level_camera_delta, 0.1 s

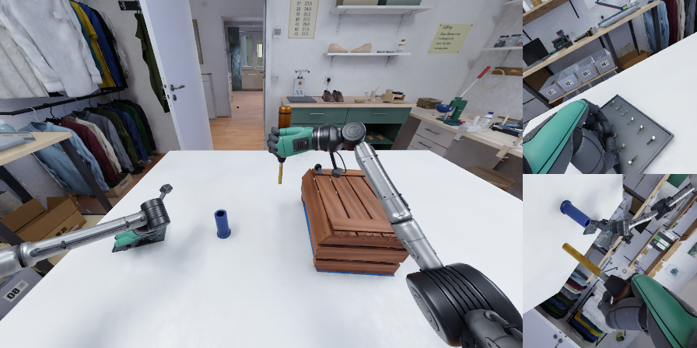R 31 211 499, -50 14 85, -84 15 -52, 0, tips 35 63 103, 20 37 68, 6 35 69, -9 32 65, -22 30 62. L -389 496 362, -12 97 22, 99 12 2, 1, tips 18 -35 106, 19 -59 108, 6 -44 74, -10 -40 66, -21 -39 59. Base. Head 0 23. Camera 1264, 0 55 83, 100 0 0

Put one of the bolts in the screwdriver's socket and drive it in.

R500499499500500500500t499502499i500509486m499511490r499510487l498511485 L500505501500500500500t500500500i500500500m500500500r500500500l500500501 B500500500
